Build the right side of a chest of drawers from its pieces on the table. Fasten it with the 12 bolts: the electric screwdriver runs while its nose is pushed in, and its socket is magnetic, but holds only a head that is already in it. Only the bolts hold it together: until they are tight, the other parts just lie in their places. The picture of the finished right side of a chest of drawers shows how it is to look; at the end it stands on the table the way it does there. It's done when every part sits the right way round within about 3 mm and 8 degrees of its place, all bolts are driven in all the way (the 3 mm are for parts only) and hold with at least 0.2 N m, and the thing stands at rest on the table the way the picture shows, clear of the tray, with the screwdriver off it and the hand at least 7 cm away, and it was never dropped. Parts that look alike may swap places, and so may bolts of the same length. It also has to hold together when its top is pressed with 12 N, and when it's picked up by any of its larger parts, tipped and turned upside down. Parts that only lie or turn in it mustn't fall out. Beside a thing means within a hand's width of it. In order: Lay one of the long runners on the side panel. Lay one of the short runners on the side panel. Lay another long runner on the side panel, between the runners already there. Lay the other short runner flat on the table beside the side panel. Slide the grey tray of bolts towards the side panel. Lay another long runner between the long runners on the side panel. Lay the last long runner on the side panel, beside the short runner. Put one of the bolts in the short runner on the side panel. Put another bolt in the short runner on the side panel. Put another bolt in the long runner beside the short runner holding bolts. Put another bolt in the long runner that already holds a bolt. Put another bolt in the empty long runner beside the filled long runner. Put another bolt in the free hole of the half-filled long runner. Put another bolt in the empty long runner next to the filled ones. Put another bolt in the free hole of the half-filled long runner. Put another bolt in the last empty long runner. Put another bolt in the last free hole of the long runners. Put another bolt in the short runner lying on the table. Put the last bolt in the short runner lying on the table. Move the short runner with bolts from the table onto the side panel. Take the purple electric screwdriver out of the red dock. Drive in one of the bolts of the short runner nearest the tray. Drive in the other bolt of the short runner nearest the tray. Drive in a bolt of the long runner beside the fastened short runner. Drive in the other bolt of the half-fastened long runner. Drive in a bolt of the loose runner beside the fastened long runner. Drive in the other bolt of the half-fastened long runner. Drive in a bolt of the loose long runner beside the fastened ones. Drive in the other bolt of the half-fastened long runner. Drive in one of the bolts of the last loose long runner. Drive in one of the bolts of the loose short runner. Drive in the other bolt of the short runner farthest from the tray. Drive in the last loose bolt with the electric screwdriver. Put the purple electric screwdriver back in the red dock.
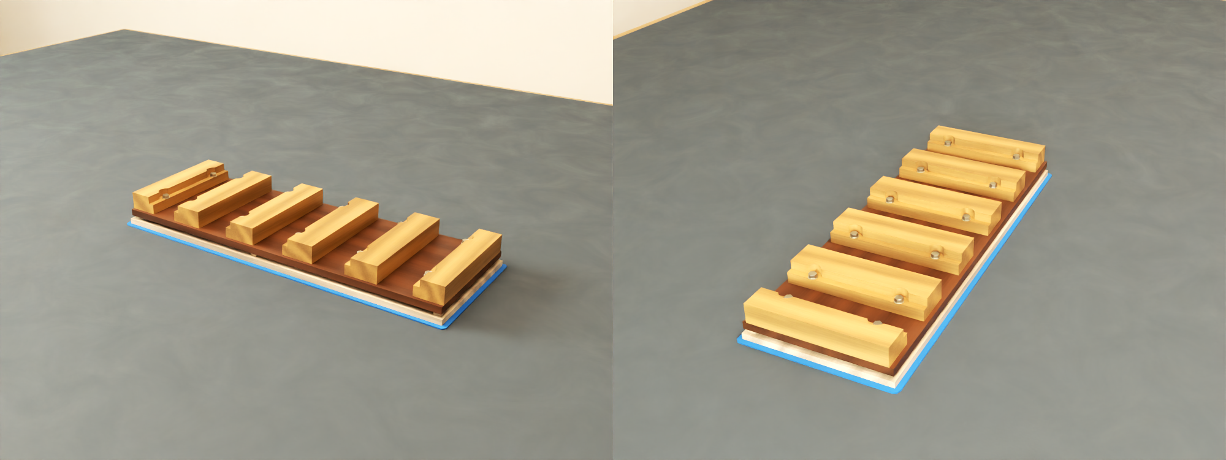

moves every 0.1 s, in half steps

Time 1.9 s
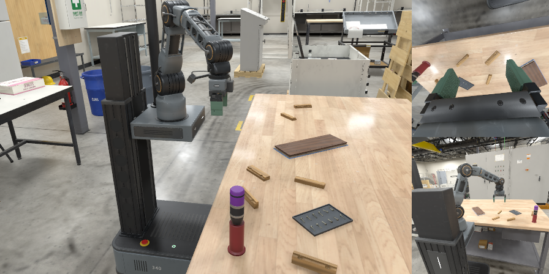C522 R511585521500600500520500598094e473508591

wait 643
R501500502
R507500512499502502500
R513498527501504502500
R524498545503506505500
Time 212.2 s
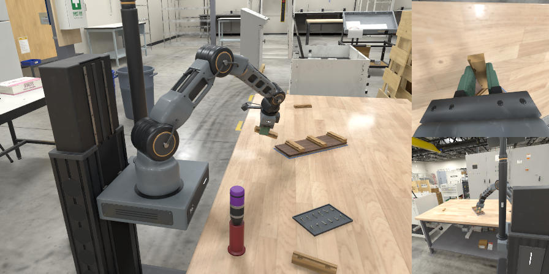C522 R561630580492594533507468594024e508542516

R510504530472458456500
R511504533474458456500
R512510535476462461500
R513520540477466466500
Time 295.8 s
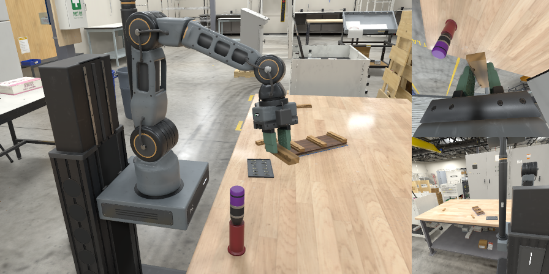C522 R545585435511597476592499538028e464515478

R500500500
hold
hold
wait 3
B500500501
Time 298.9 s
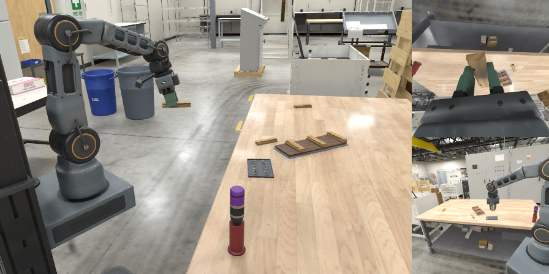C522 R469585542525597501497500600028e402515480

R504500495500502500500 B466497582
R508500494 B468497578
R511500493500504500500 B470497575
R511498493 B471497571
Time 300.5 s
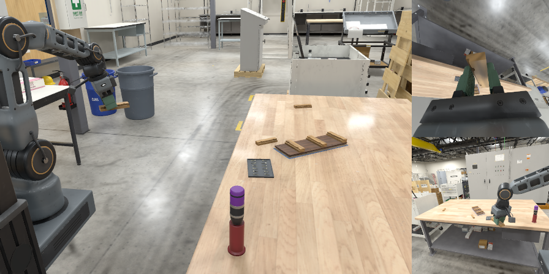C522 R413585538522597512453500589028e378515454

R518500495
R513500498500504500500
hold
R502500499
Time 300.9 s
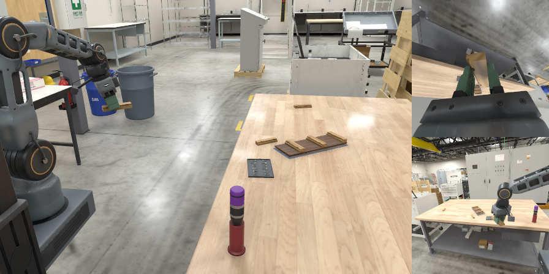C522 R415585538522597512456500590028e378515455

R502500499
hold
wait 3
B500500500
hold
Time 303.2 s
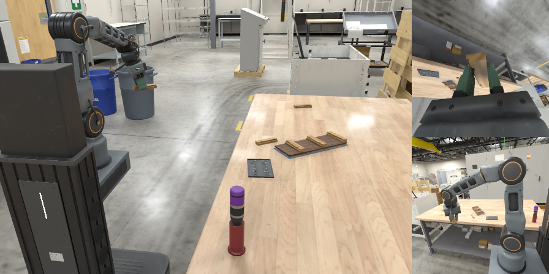C522 R429585615522597512455499589028e391515528

B576501499
R502500501 B576501498
B574501498
R502498499 B573501498
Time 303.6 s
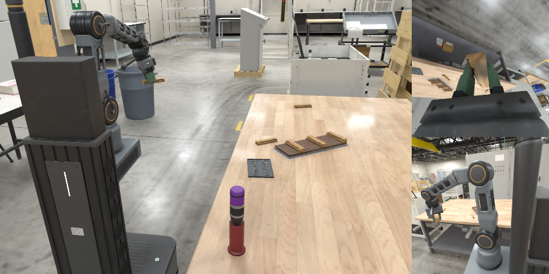C522 R434585646522597512455500589028e396515559

B569501498
B566500498
B562500497
B558500498
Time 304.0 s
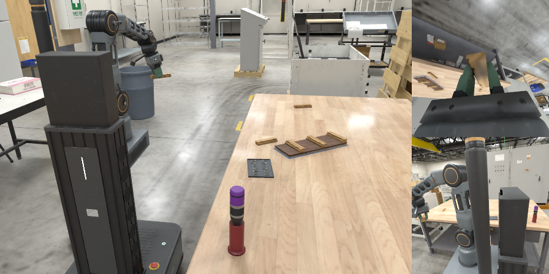C522 R439585673522597512456500590028e401515587

B552500500
R498500499 B547500500
B541500500
R500500500 B534500500
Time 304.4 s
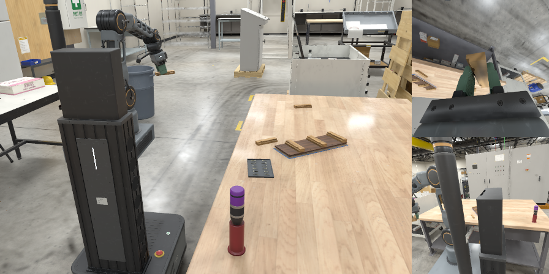C522 R442585690522597512456500590028e404515607

B527500500
B521500500
B514500500
hold
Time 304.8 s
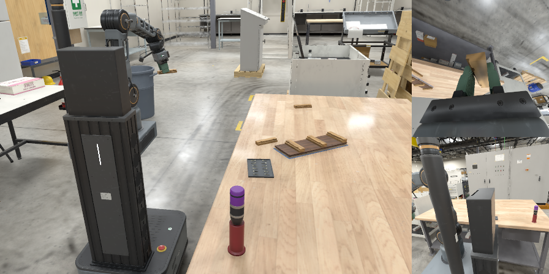C522 R444585699522597511456500590028e406515616

hold
R498498499
R498500501
hold
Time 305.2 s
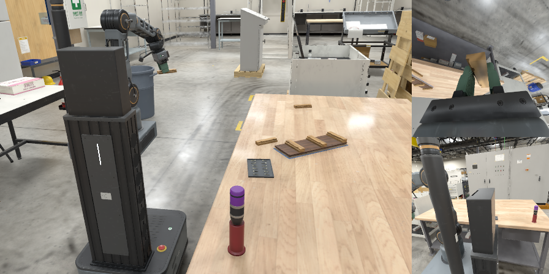C522 R443585699522597512456499590028e406515616

hold
hold
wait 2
R502500499
hold
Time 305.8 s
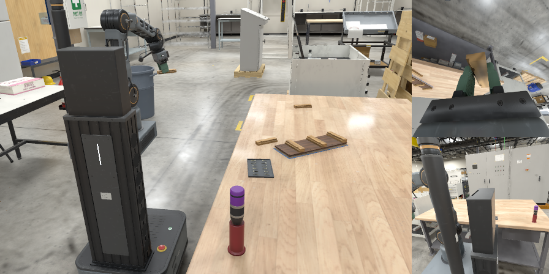C522 R443585699522597512456500590028e406515616

R500500500
R498500501 B500500499
R500500500 B502500495
R507500496500502500500 B505500489
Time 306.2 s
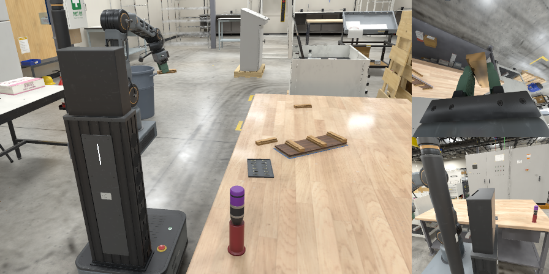C522 R444585699522597512456499590028e406515616

R516500495500504500500 B508500481
R521500492500506500500 B511500473
R524500491500508500500 B514500466
R524500491500508500500 B517499460
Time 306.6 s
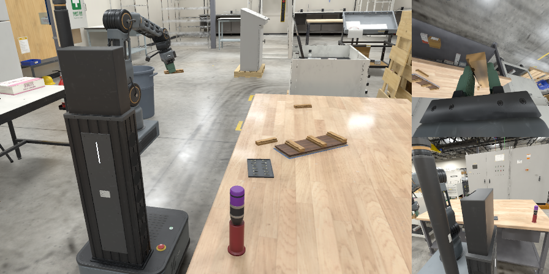C522 R455585698523597509466499594028e409515620

R520500489500506500500 B519499454
R518500489500506500500 B522499449
R516500488 B524499445
R516500490500504500500 B526498439
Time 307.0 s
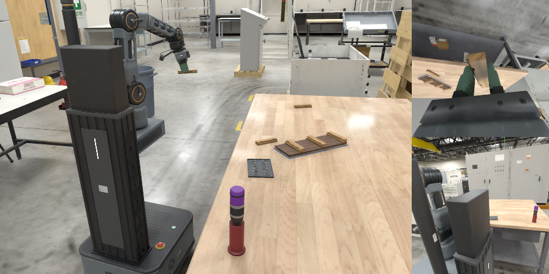C522 R474585696525597505483499599028e414515627

R516500488500506500500 B528498433
R515498486500506500500 B531498429
R512500489498504499500 B532498426
R510500488498504499500 B534497421
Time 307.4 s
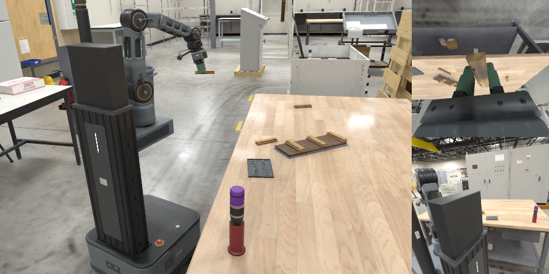C522 R495585689525597500504499600028e423515636

R510500488500504500500 B535497418
R507500490500504500500 B536497416
R504500493 B537497415
R502500492500502500500 B537497414
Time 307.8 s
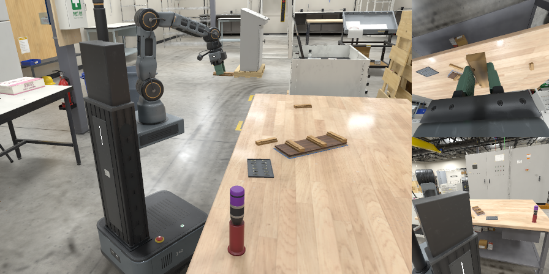C522 R523585674524597492534500594028e437515645

R504500495 B538497413
R502498494 B538496411
R501500496500502500500 B538496411
R501500498 B538496414
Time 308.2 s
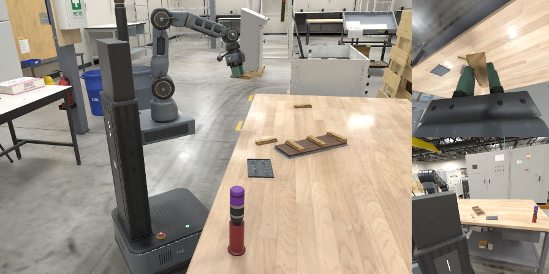C522 R543585655520597486558500582028e452515649

R499500502500500500500 B538497417
R500500506500498500500 B537497417
B535497418
R499498504501498498500 B534497420
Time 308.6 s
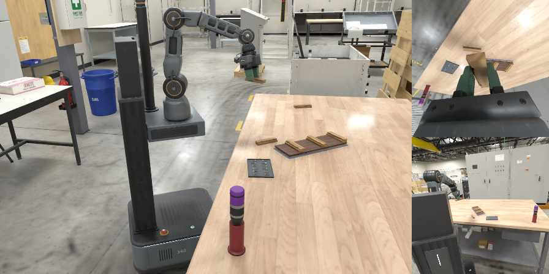C522 R557585634517597481576500565028e468515650

R502500507 B532497425
R503500509500496500500 B531497429
R503500511 B529497434
R502500513500496500500 B528498439
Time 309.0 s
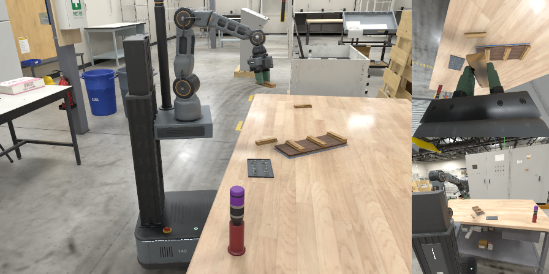C522 R565585617513597479586499552028e481515648

R504500514500496500500 B525498444
R506498514500494500500 B523498448
R506500514 B520498452
R506500514500496500500 B517498459
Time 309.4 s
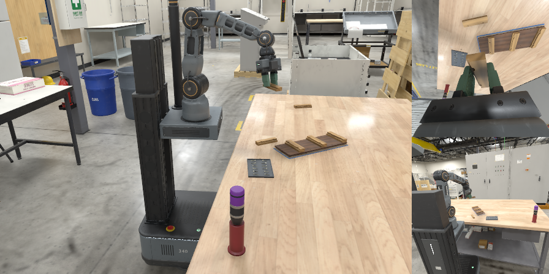C522 R571585601510597477592500539028e491515645

R507500517500494500500 B515498466
R509498519500494500500 B512499471
R511500520500494500500 B509499479
R509498519500494500500 B506499484
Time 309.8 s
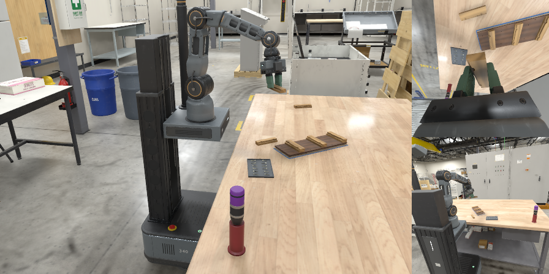C522 R574585596509597477594500535028e495515642

R509500519500494500500 B503499490
R509500519500494500500
R507500519501494498500
R507500512
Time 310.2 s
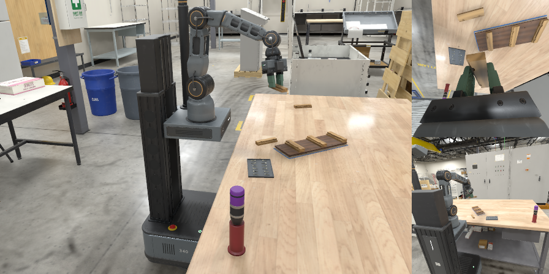C522 R576585598510597477593499537028e496515642

R505500506
hold
R501500502
R501500502
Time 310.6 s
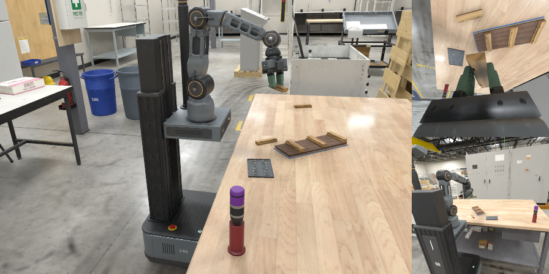C522 R576585599510597477593499537028e496515642

R501500502499498502500
hold
hold
B500500500
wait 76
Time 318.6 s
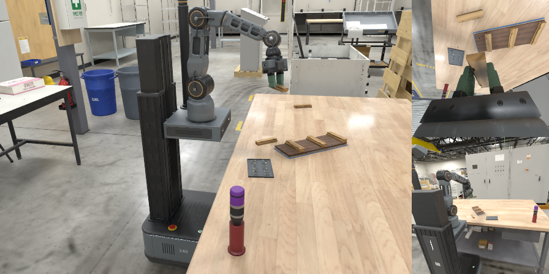C522 R576585599510597477592500538028e496515642

R502504499
R507514496
R515528492
R524544489
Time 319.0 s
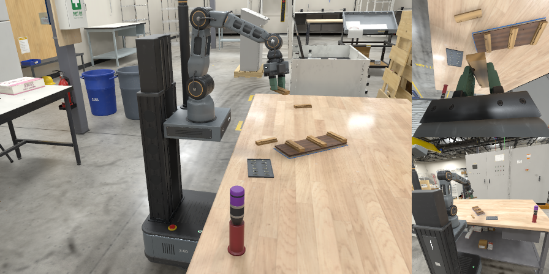C522 R578589598509597477592500538028e499515641

R533560487
R541572483
R546580481
R547582477
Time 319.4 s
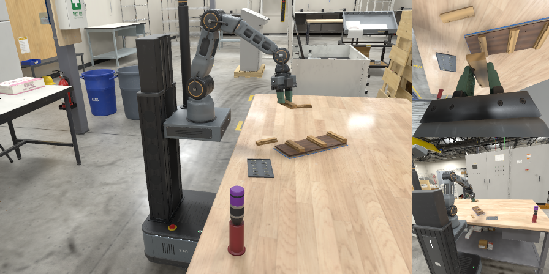C522 R587605594509597477592500538028e511517636

R548584479
R550584482
R551582482
R552582480
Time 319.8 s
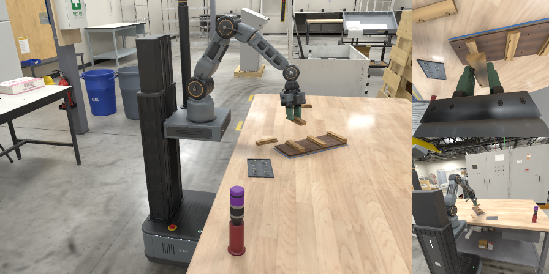C522 R597622590509597477593500538028e527524629

R550580482
R545576484499500498500
R538570486
R528558490
